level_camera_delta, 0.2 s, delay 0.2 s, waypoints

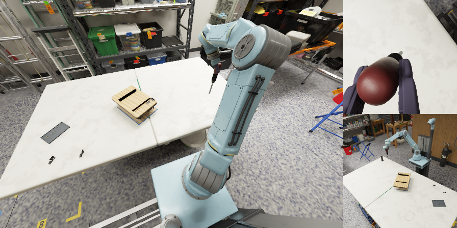R 272 364 617, 48 87 -6, -12 0 -99, 34. Base. Camera 706, 0 78 62, 100 0 0

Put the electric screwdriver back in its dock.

R549499510500500500492
